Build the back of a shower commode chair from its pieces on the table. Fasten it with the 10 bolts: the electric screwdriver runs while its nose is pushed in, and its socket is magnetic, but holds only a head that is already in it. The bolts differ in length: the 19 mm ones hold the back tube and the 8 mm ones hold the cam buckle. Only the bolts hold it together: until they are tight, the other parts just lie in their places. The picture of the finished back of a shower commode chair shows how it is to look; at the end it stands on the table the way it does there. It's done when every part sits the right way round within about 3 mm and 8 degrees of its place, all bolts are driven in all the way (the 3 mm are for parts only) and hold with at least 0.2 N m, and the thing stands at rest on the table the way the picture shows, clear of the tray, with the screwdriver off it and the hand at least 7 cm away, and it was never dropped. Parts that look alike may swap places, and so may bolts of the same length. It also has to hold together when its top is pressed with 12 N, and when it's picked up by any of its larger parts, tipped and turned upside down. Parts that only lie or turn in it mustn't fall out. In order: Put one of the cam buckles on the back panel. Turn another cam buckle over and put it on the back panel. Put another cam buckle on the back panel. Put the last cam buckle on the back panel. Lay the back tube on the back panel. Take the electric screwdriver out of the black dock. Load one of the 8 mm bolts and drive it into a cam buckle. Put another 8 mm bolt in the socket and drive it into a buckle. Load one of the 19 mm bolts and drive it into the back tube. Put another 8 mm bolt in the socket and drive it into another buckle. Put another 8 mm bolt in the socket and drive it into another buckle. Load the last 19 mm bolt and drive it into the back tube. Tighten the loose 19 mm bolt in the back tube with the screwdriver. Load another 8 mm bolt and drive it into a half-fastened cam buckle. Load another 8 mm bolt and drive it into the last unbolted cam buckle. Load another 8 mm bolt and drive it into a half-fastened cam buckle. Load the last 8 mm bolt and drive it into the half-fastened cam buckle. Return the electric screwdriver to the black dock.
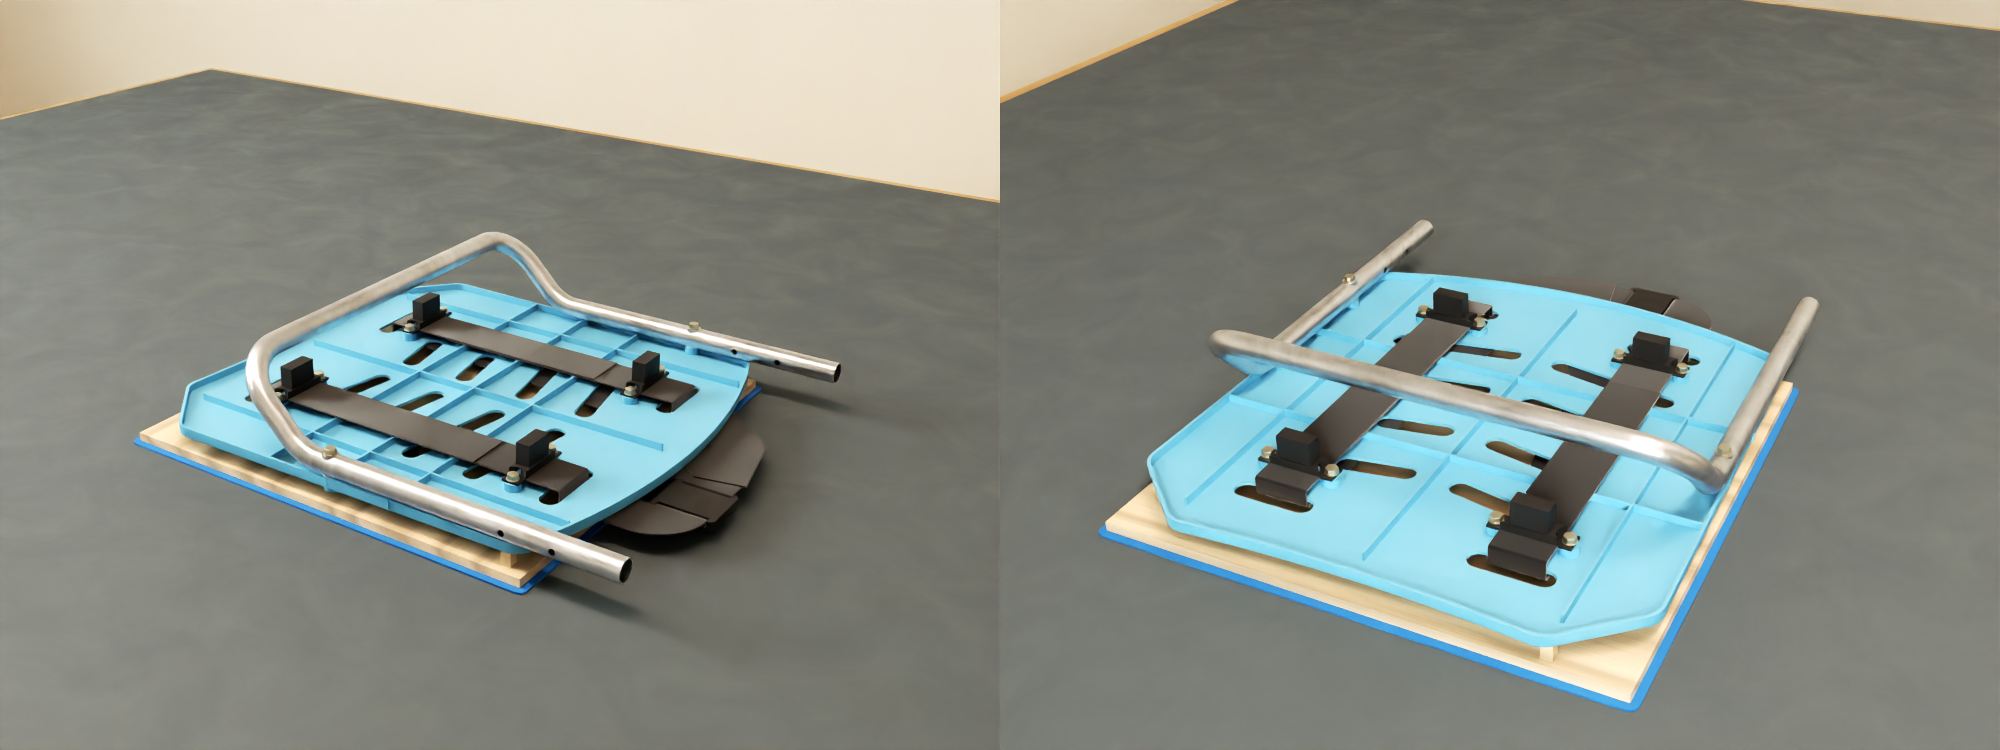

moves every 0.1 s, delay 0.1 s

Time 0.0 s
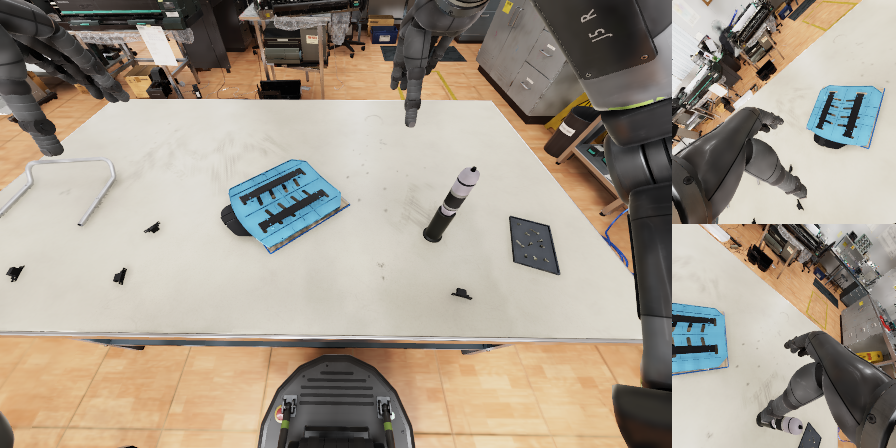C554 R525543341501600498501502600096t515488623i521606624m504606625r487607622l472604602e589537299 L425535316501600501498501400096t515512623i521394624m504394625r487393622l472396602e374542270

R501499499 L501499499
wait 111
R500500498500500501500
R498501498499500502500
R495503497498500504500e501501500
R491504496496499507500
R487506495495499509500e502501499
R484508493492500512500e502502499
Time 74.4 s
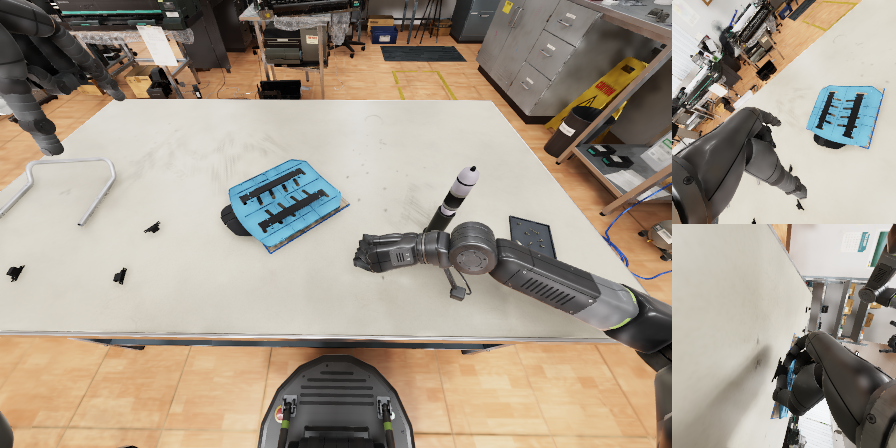C554 R517618319464562570411501454005t518532606i518560608m507544566r490542559l478541554e622585259 L425534316500600501498501400072t515512623i515395624m506456575r490460566l479461559e374542270

hold
hold
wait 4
R501500500
R500502500
R500502499
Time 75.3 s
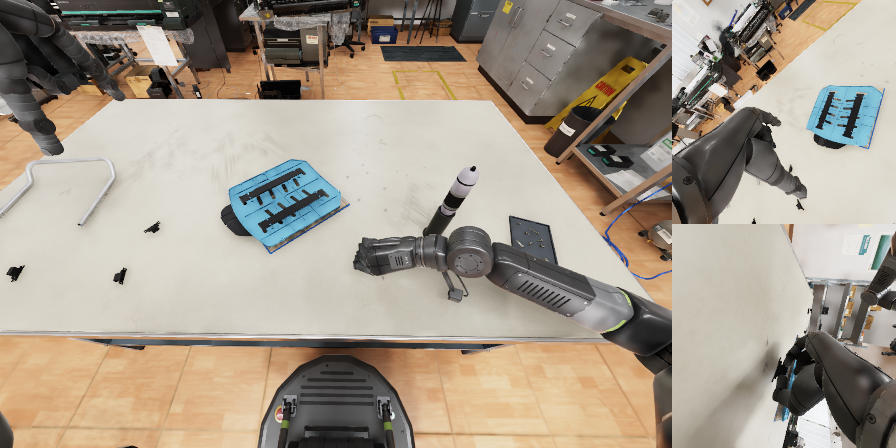C554 R517620318464561570412501453005t518532606i518560608m507544566r490542559l478541554e621586258 L425534316501600501498501400072t515512623i515395624m506456575r490460566l479461559e374542270

R500502498
R501501498t501502499
R502501497
R502501496
R502501496
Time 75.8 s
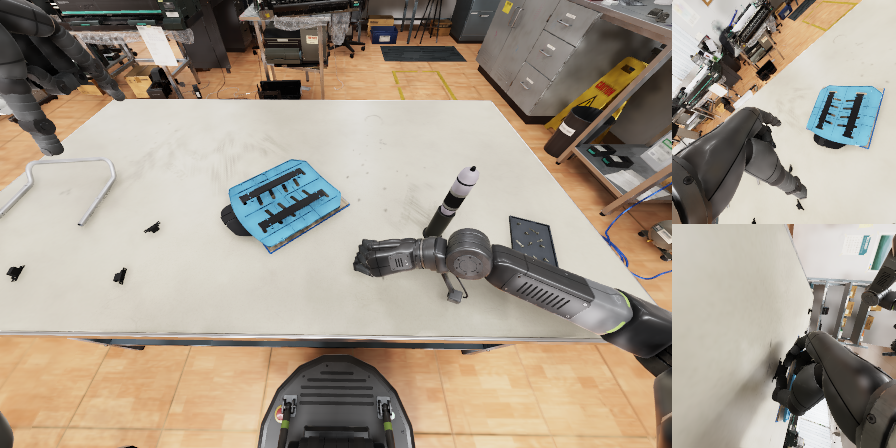C554 R518622318464561570412501453005t518532607i518560608m507544566r490542559l478541554e622586257 L425534316501600501498501400072t515512623i515395624m506456575r490460566l479461559e374542270

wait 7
Rt500501499i500498499
Rt500499500i500501500
hold
Rt500498500i500502500
Rt500497501i500502500
Rt500496500i500503500
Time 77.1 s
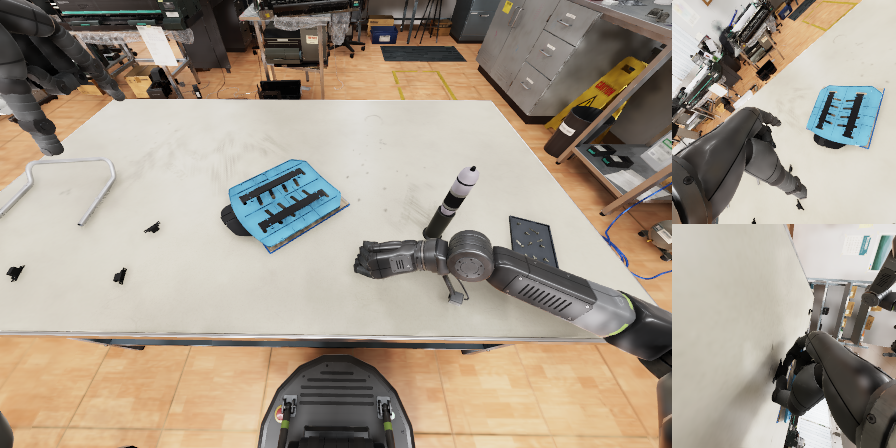C554 R518622317464561570412501453008t518530606i518563608m507544566r490542559l478541554e622586257 L425534316500600501498501400072t515512623i515395624m506456575r490460566l479461559e374542270

Rt500493502i499506500m500500503r500500502l500500502
Rt499495500m500500505r500499505l500500503
Rt499499500m500500506
Rt500501499r500499503
R501495498m499500503r500500502l500500502
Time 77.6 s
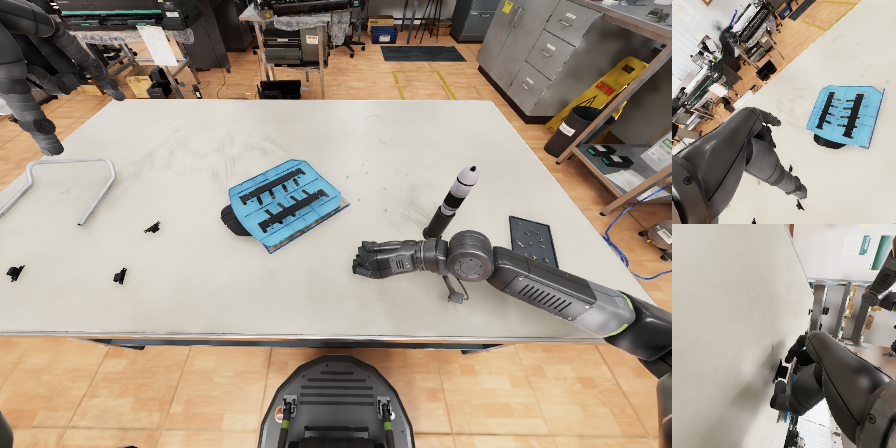C554 R518622317464561570412501453016t517525607i517569608m507544573r490540564l478541557e622586257 L425534316500600501498501400072t515512623i515395624m506456575r490460566l479461559e374542270

R502489496
R503484495m500500501r500500501l501498502
R503482495
R503485496l500499501
hold
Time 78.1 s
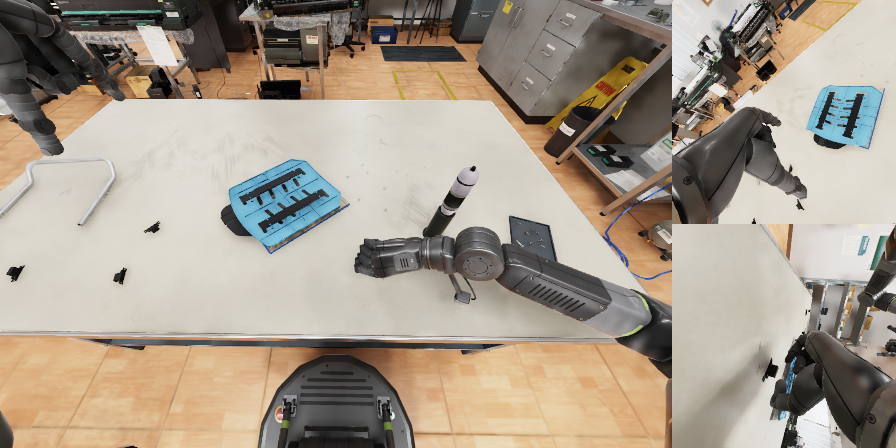C554 R519617316464561570412501453016t517525607i517569608m506543574r491540565l479539559e623584257 L425534316501600501498501400072t515512623i515395624m506456575r490460566l479461559e374542270

hold
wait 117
R500498499
R500493499500501500500
R500486500499503500500
R504474505497506501500
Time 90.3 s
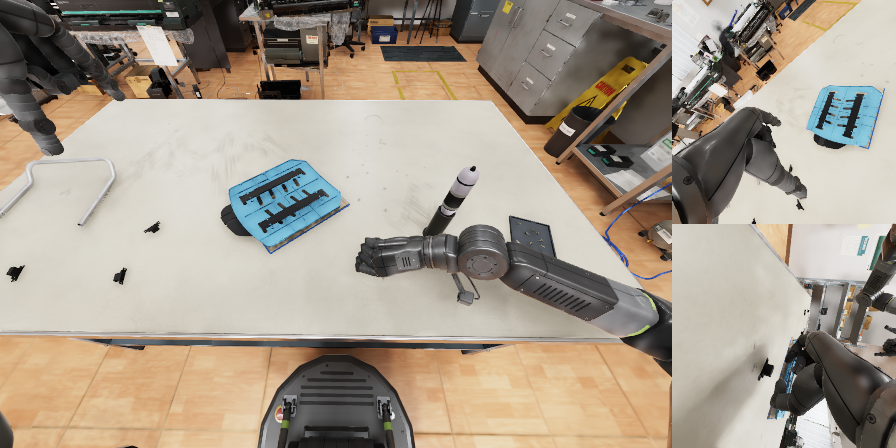C554 R519615315464561570411501454016t517525607i517569608m506544574r491540566l478539560e624583256 L425534316500600501498501400072t515512623i515395624m506456575r490460566l479461559e374542270

R509463512496509503500
R514454519495511504500
R517451523494512504500
R519449526494513503500
R519450526494513503500
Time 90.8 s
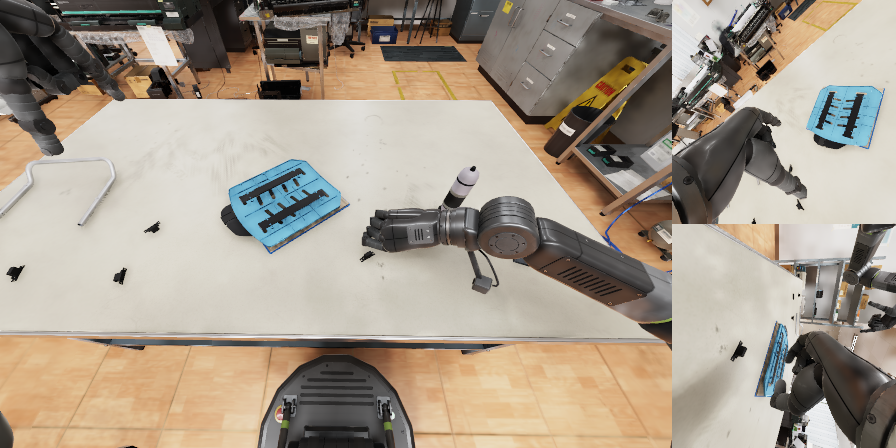C554 R524596323472566570405494469016t517525607i517569608m506544574r491540566l478539560e625576260 L425534316500600501498501400072t515512623i515395624m506456575r490460566l479461559e374542270

R519450526494513504500e501480512
R520449526494512504500
R521449527494513504500
R521449527494514504500
R524456528492518505500
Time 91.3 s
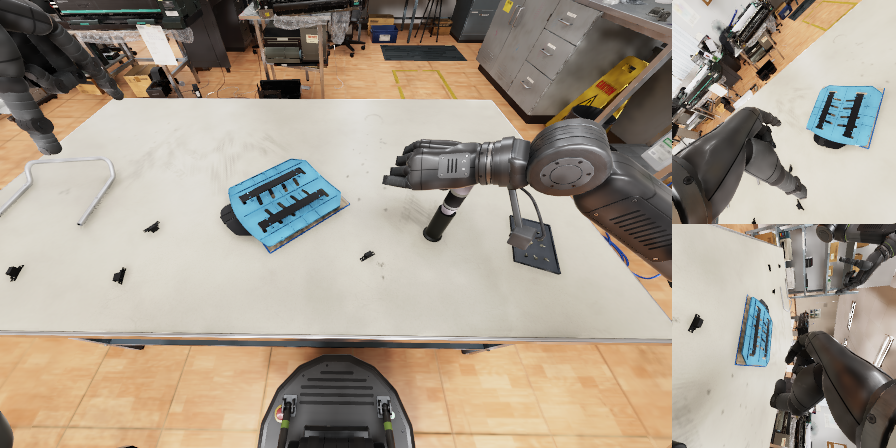C554 R533575334482571568402486488016t517525607i517569608m506544574r491540566l478539560e625568265 L425534316500600501498501400072t515512623i515395624m506456575r490460566l479461559e374542270

R528464530490523506500
R532476531487527508500
R533487530486529508500
R532495526486530508500
R530497521486531508500
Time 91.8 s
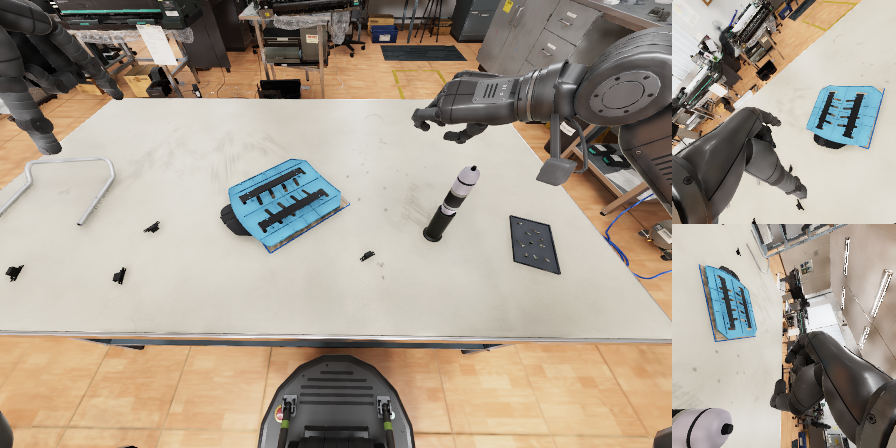C554 R549561349499583556408477532016t517525607i517569608m506544574r491540566l478539560e623561271 L425534316500600501498501400072t515512623i515395624m506456575r490460566l479461559e374542270

R528498516486531508500
R527498513486531509500
R527498509486530508500e498490504
R526499505486530508500
R525500500486530508500
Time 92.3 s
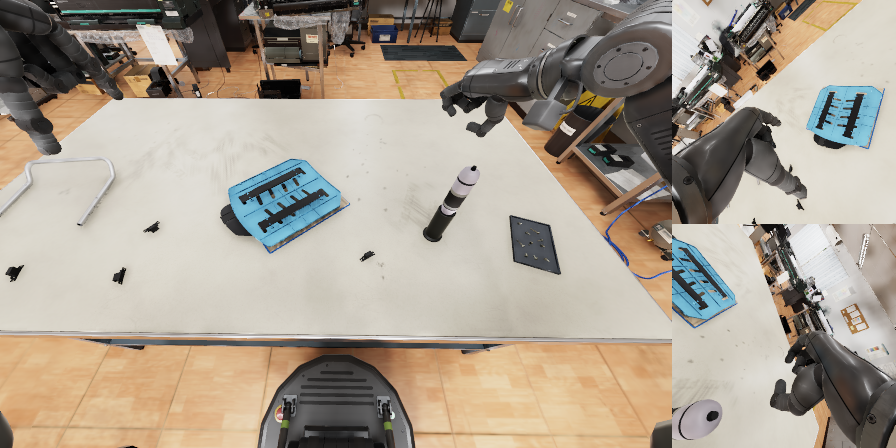C554 R562561355509594532439479577016t517525607i517569608m506544574r491540566l478539560e622557273 L425534316500600501498501400072t515512623i515395624m506456575r490460566l479461559e374542269

R524502497486531509500
R523503494486530508500
R522503491486530508500
R519503490487526507500
R515502491490521506500
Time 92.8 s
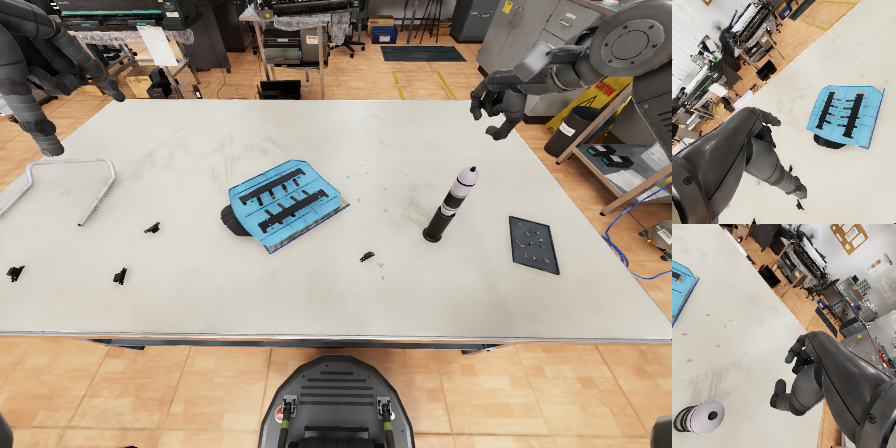C554 R573563352505600506486495599016t517525607i517569608m506544574r491540566l478539560e621555274 L425535316500600501498501400072t515512623i515395624m506456575r490460566l479461559e374542269

R509501495494513503500
R504500497497506501500
R501499499
hold
hold
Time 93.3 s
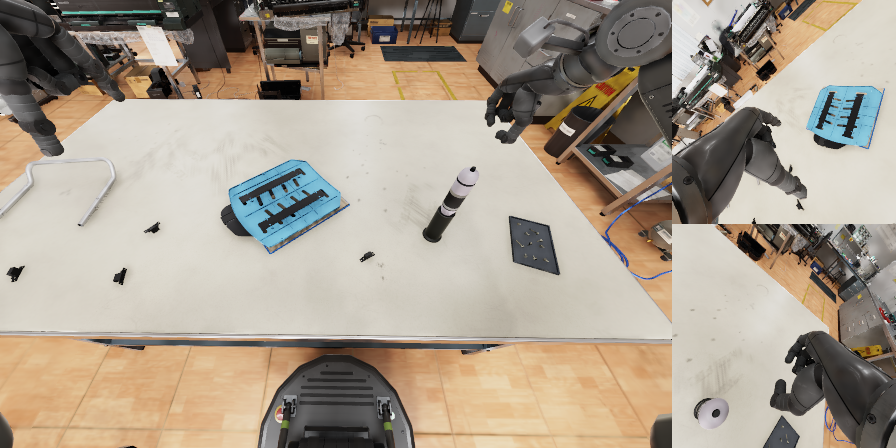C554 R575564350501600498501502600016t517525607i517569608m506544574r491540566l478539560e620554275 L425535316500600501498501400072t515512623i515395624m506456575r490460566l479461559e374542269

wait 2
B500504500
B499514500
B498529499
B498542499
B498553499
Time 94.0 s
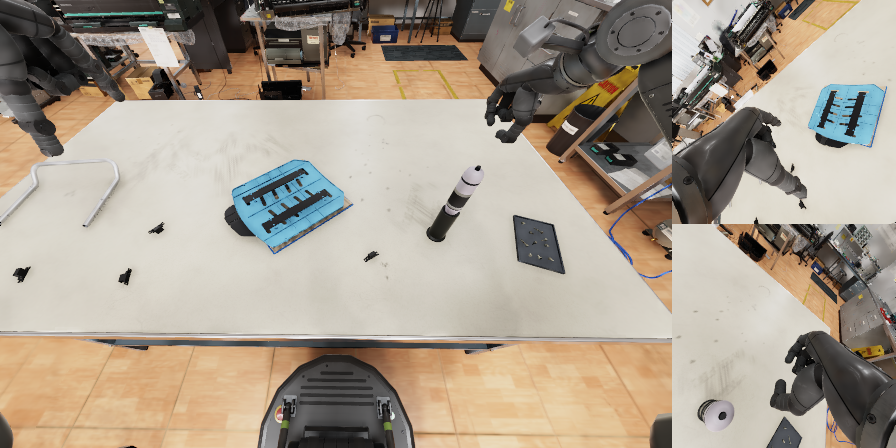C554 R575564350500600498501502600016t517525607i517569608m506544574r491540566l478539560e615554275 L424534316500600501498501400072t515512623i515395624m506456575r490460566l479461559e369542269

B497559499
B497562499
B497557499
B497551499
B498541499
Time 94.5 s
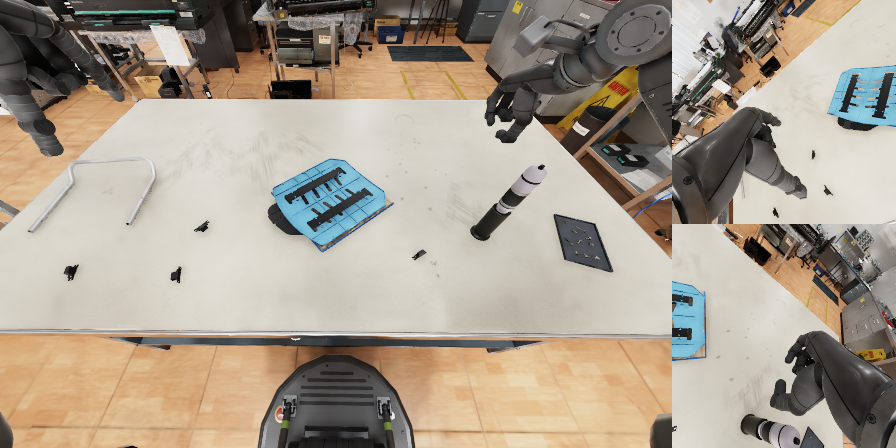C554 R576563350501600498501502600016t517525607i517569608m506544574r491540566l478539560e619554275 L425535316501600501498501400072t515512623i515395624m506456575r490460566l479461559e373542269

B499529500
B499514500
hold
hold
hold
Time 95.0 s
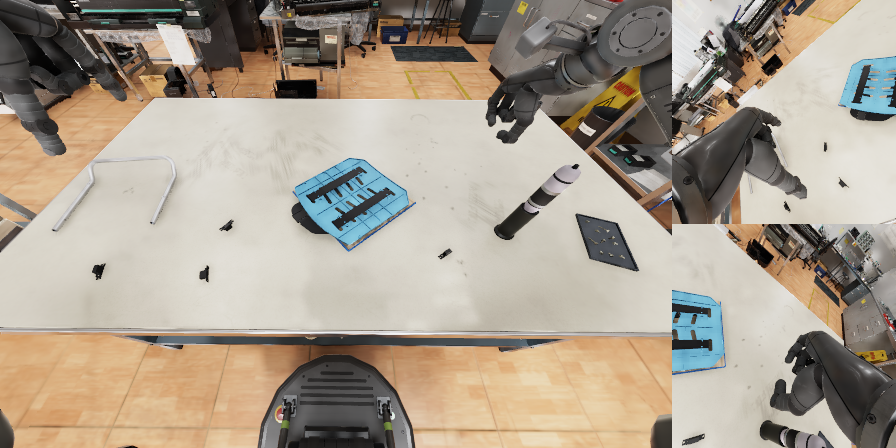C554 R576563350501600498501502600016t517525607i517569608m506544574r491540566l478539560e622554275 L426535316501600501498501400072t515512623i515395624m506456575r490460566l479461559e375542270

hold
hold
hold
hold
hold
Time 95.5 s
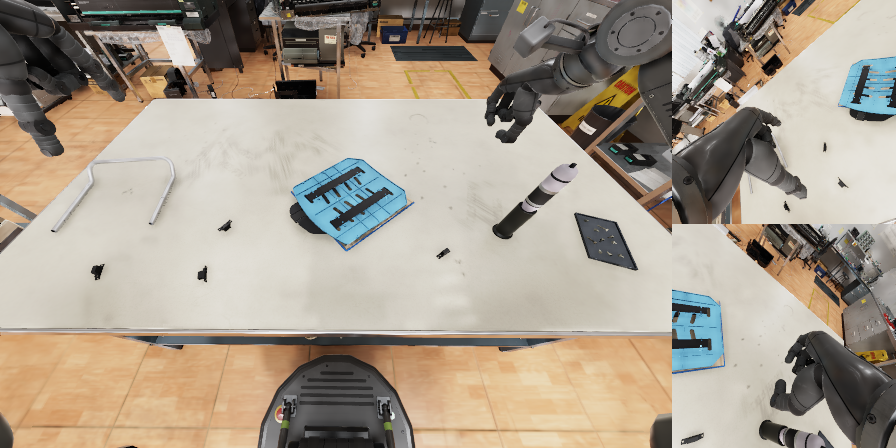C554 R575563350501600498501502600016t517525607i517569608m506544574r491540566l478539560e621554275 L425535316501600501498501400072t515512623i515395624m506456575r490460566l479461559e374542269

hold
hold
hold
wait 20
R500502498500498500500t500504500i500496500
R499512494501494500500t500503499i501496499
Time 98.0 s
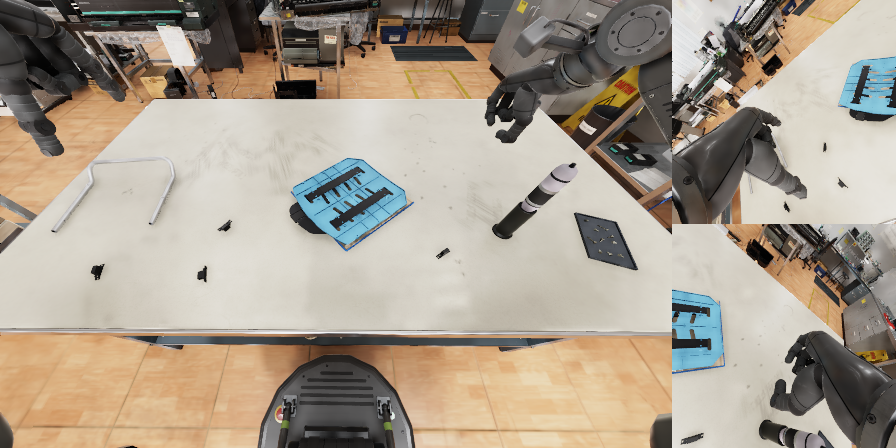C554 R575563350501600498501502600016t517525607i517569608m506544574r491540566l478539560e620554275 L425535316500600501498501400072t515512623i515395624m506456575r490460566l479461559e374542269

R499524490502489501500t501511496i502490495m500500497r500500498l501500498
R498538486503485501500t501517493i503485492r500500497
R498547482503483501500t501515494i502487494m500500497l501501497
R496552477502484501500t499493503i498507504m500500499r499500500l500500499
R495550473502486501500t499489504i498510506m500500502r500500502l500500502
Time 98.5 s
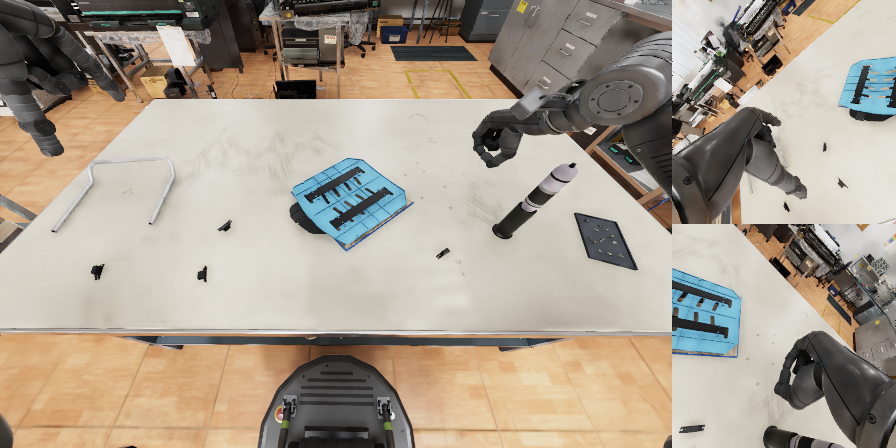C554 R574579345500600501480499598000t518541601i520554602m507544571r491540563l479540557e626560266 L425534316501600501498501400072t515512623i515395624m506456575r490460566l479461559e374542269

R493548469502488501500t499490504r500500502l500500502
R491544465502489501500m500500502r500500502l500500502
R489542462501491501500m500500502
R489539460501492501500
R488538459501493500500
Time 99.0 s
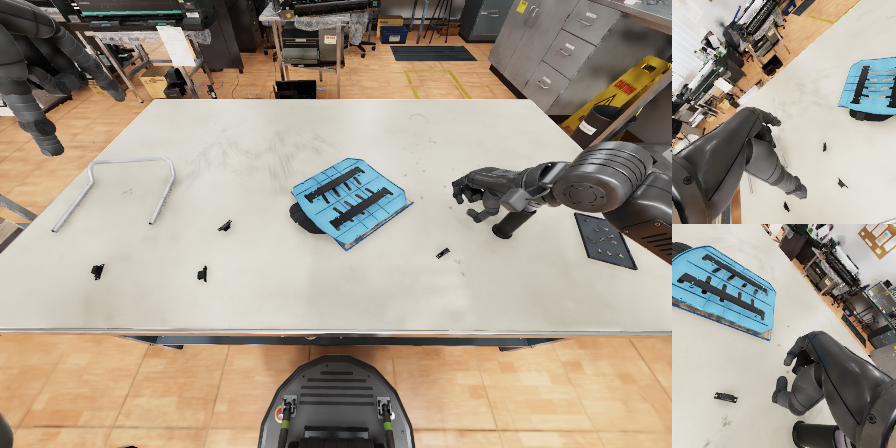C554 R571601330499600504463496593009t517530606i518564607m507543574r490540566l479539559e633563248 L425534316501600501498501400072t515512623i515395624m506456575r490460566l479461559e374542270

R489535463501493500500
R492529475
R497520489500498501500
R499510497
hold
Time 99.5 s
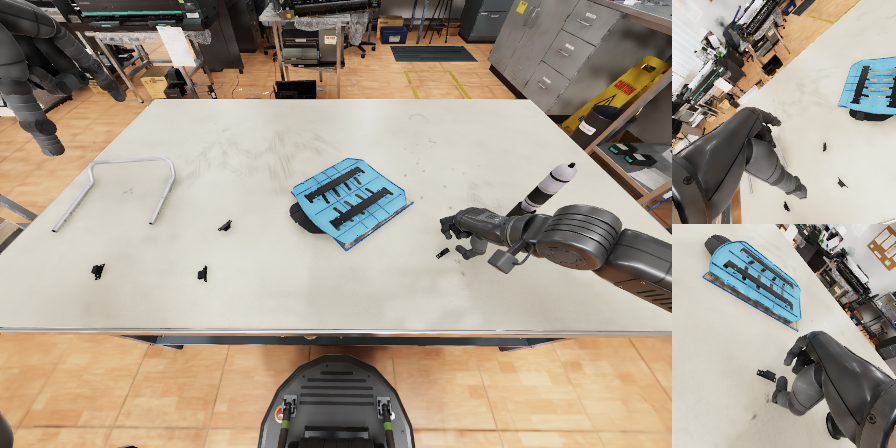C554 R567615318498600505456495590009t517530606i518564607m507543574r490540566l479539559e635561238 L425535317500600501498501400072t515512623i515395624m506456575r490460566l479461559e374542270

R500500500
hold
hold
R500499499
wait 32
R499500499
R496508499500497500500
R493516499500495500500
R494519499
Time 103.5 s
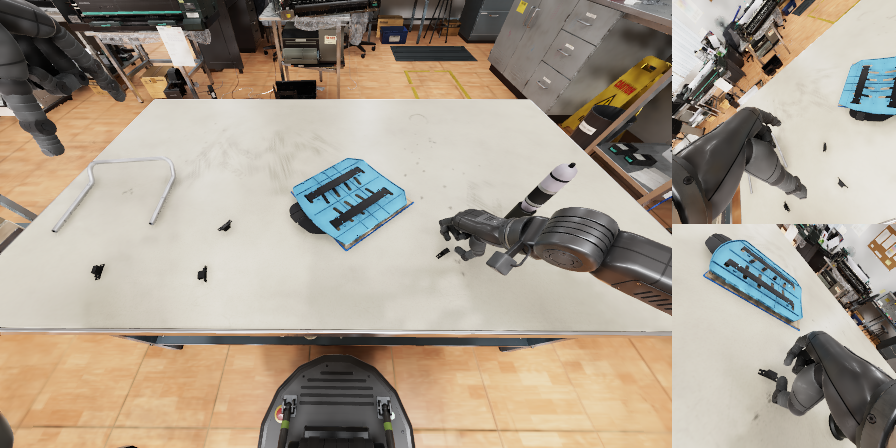C554 R566617318498600505454495589009t517530606i518564607m507543574r490540566l479539559e635562239 L425534316500600501498501400072t515512623i515395624m506456575r490460566l479461559e374542270

R497515500
R498510499500499500500
R499506500
hold
hold
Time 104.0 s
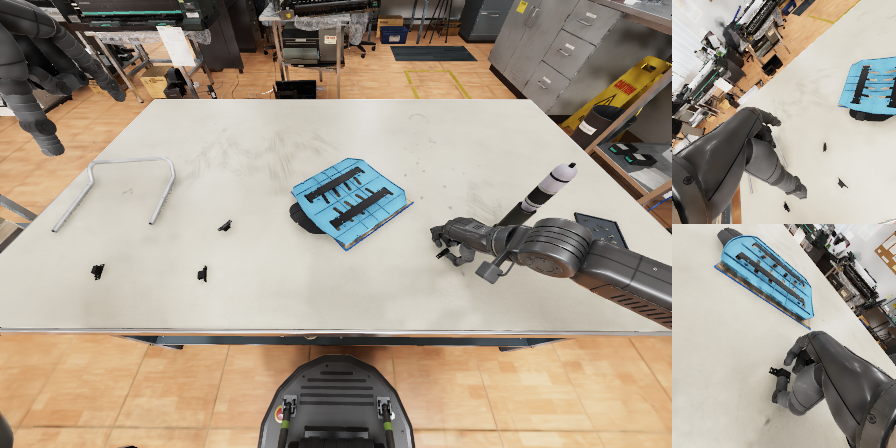C554 R565623318498600505451495587009t517530606i518564607m507543574r490540566l479539559e634565240 L425535316500600501498501400072t515512623i515395624m506456575r490460566l479461559e374542270

hold
Rt500505500i500495500
hold
Ri500495500
R500499499i500495500
Rt500501500i500495500
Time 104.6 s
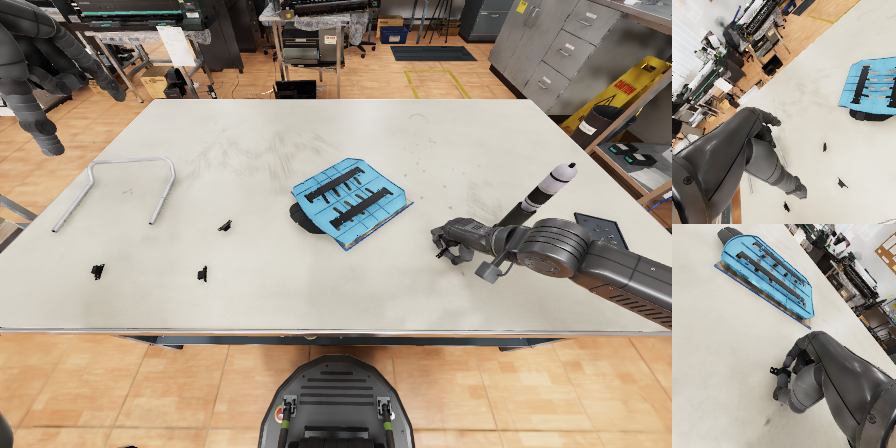C554 R565624318498600505451495587001t517534606i518559608m507543574r490540566l479539559e634565240 L425535316500600501498501400072t515512623i515395624m506456575r490460566l479461559e374542270

Rt500502500i500495500
Rt500499500i500497500
Rt500501499i500499499m500500499
Rt501502498i501498498m500500497r500500497l500500497
Rt501504498i501497498
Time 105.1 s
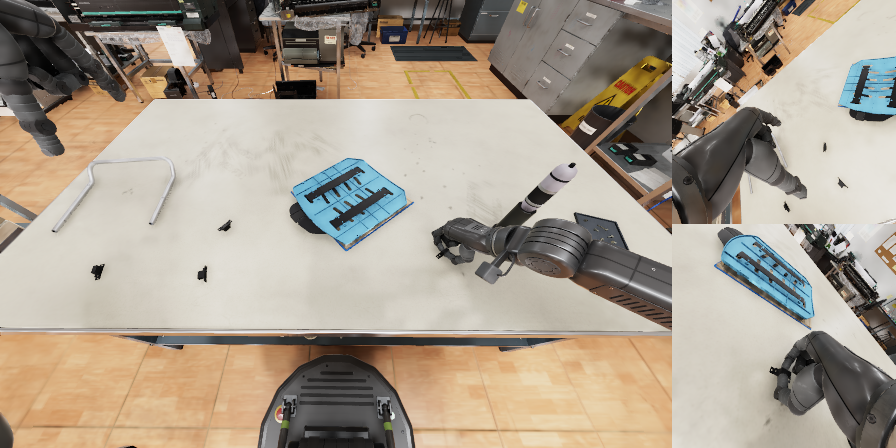C554 R565624318498600505451495587000t517534606i519555608m507543574r490540566l479539559e635565240 L425535316500600501498501400072t515512623i515395624m506456575r490460566l479461559e374542270

Rm500500497r500500497
Rm500500497r500500497l501501498
R500498499m500500497l501501498
R500495500m500500497r500501498l500501498
R500491500
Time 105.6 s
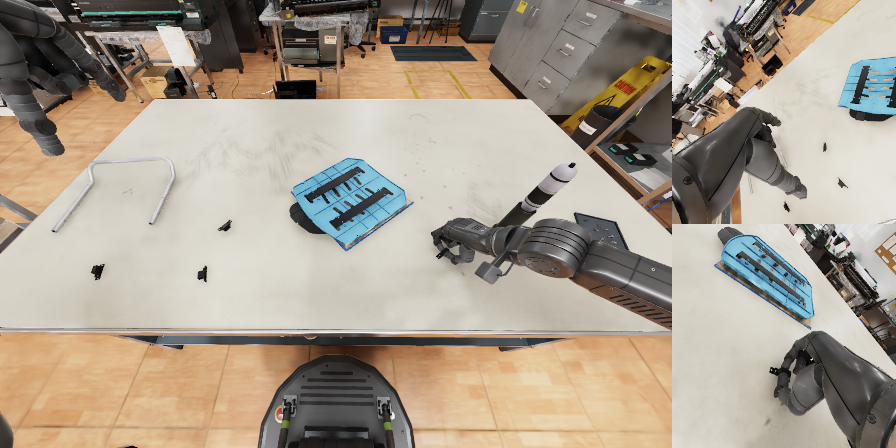C554 R565624318498600505451495587000t518535606i519554608m507543569r490540561l479540555e635565240 L425535316500600501498501400072t515512623i515395624m506456575r490460566l479461559e374542270

R500488500m500501498r500501499l500500499
R500486499
R500486499
R500489499
hold
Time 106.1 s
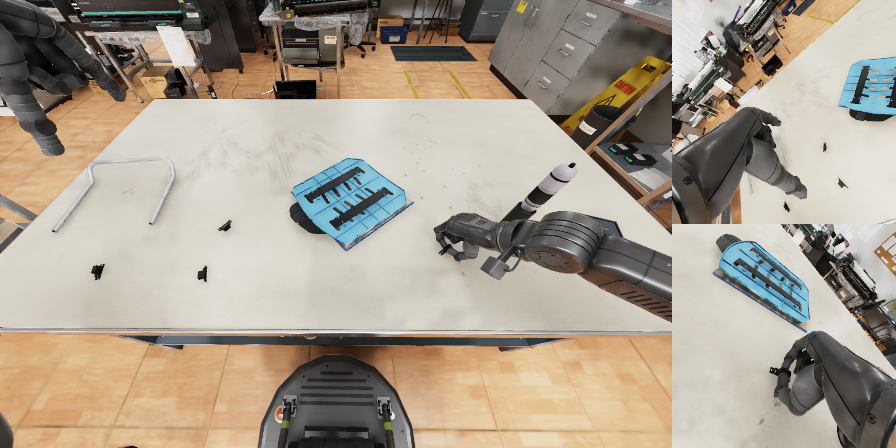C554 R565619318498600505451495587000t518535606i519554608m507544566r490541560l478540554e635563240 L425535316500600501498501400072t515512623i515395624m506456575r490460566l479461559e374542270

hold
hold
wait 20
R499498503500501500500
R499496513500505500500t501503499e497505512
R498493527501509500500
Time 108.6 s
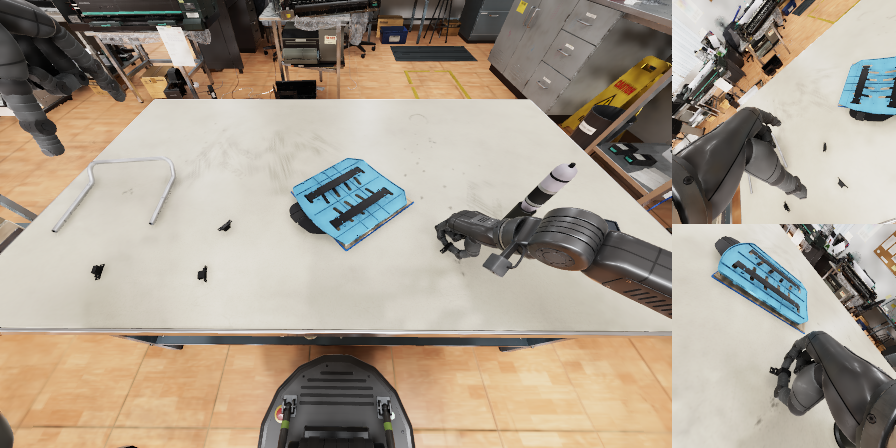C554 R565617319498600505453495588000t518535606i519554608m507544566r490541560l478540554e634563241 L425534316500600501498501400072t515512623i515395624m506456575r490460566l479461559e374542270

R498490541500514500500
R497488551500517500500
R497487555500519499500
R495486554501521499500
R487485547501525499500
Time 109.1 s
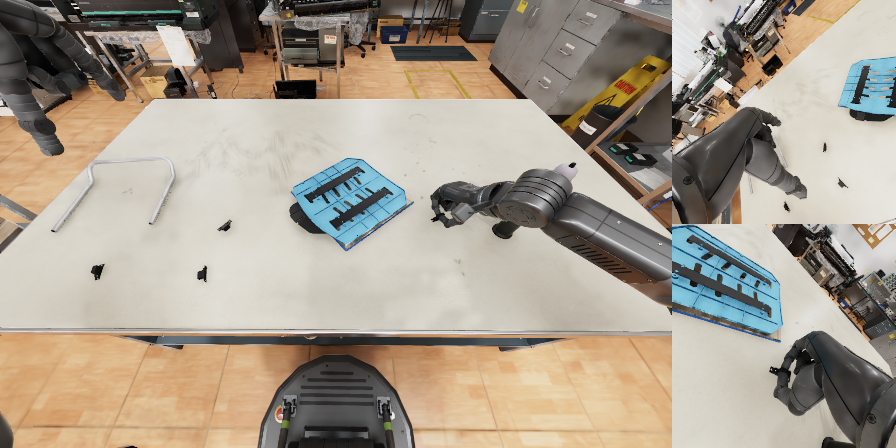C554 R564613339499600505475495597000t518535606i519554608m507544566r490541560l478540554e628572255 L425534316500600501498501400072t515512623i515395624m506456575r490460566l479461559e374542270

R479485537501530500500e462514552
R471487524500533500500
R467490514501534499500
R463493505501534499500
R462496502501535499500
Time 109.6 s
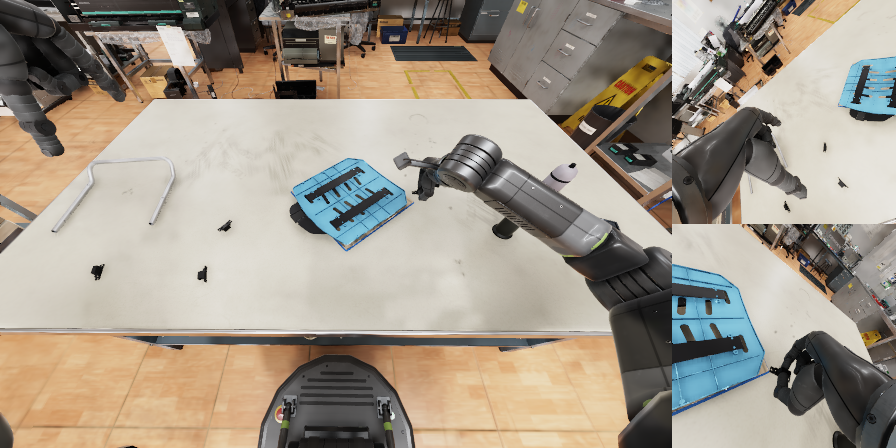C554 R551607354502600505528495596000t518535606i519554608m507544566r490541560l478540554e606580283 L425535316500600501498501400072t515512623i515395624m506456575r490460566l479461559e374542269

R463499505500535499500
R466502512500534499500e437502536
R470506522500534500500
R476510526500531500500e441494525
R483516521500522500500
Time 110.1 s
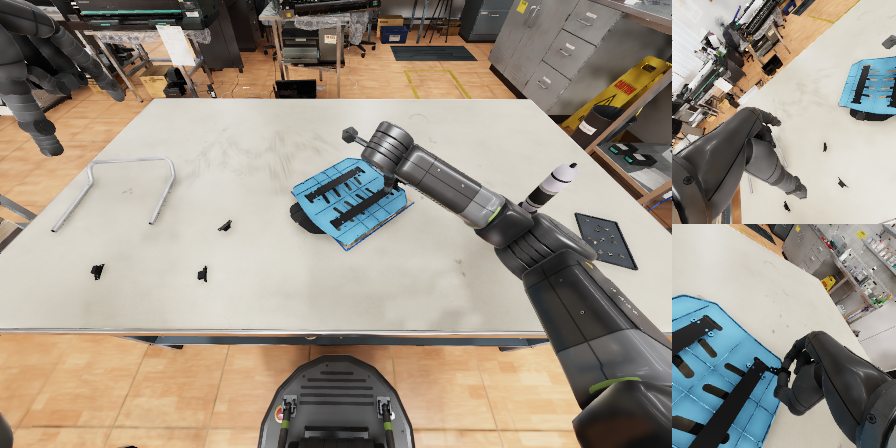C554 R537608360504600503571495570000t518535606i519554608m507544566r490541560l478540554e584581296 L425535316500600501498501400072t515512623i515395624m506456575r490460566l479461559e374542269

R491518512501512499500
R498517504
R501512500500501500500
R501506499
R500502499
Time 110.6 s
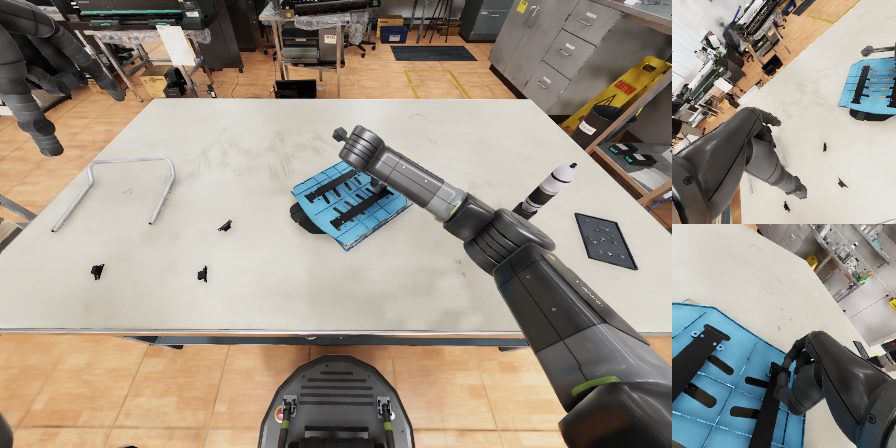C554 R533616365505600502581495558000t518535606i519554608m507544566r490541560l478540554e571582299 L425534316500600501498501400072t515512623i515395624m506456575r490460566l479461559e374542269

R500499500501500500500
R501499499
R501499499
hold
hold
hold
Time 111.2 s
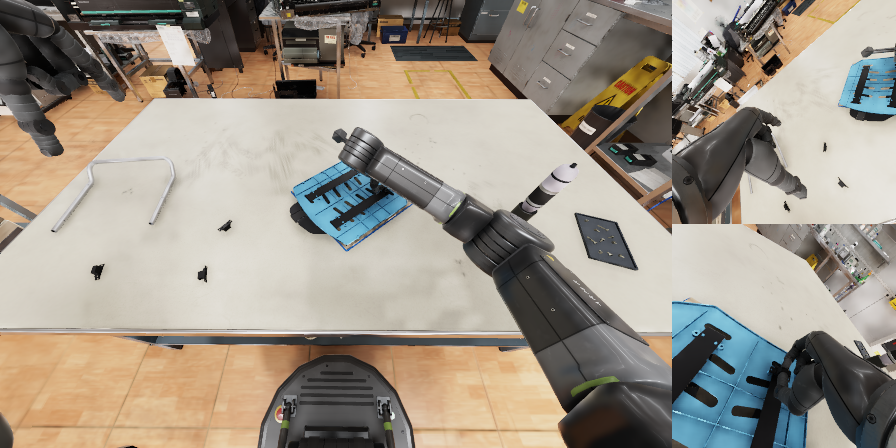C554 R533616365505600503581494558000t518535606i519554608m507544566r490541560l478540554e571583299 L425535316501600501498501400072t515512623i515395624m506456575r490460566l479461559e374542269

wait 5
R501500498
R502502496499499500500
R502503496
R502503497
R501502499
R501500500
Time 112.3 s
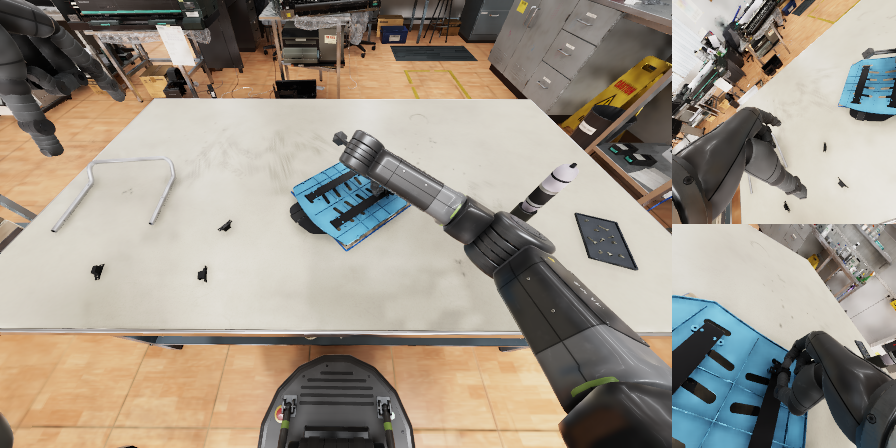C554 R533618364505600502581495559000t518535606i519554608m507544566r490541560l478540554e572584299 L425535316501600501498501400072t515512623i515395624m506456575r490460566l479461559e374542269

R500499500
hold
R499499498
hold
R500499497
